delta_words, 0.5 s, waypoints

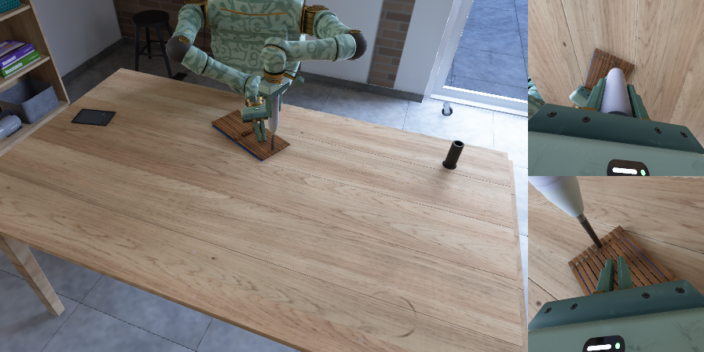R -3 917 1192, 20 64 -75, -97 0 -25, 9. L 37 764 1147, 0 100 0, -61 0 -79, 36. Base. Camera 948, 0 68 73, 100 -1 0

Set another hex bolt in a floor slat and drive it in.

R right 0 open 1 L down 3 tipaway 0 close 10 B500500500
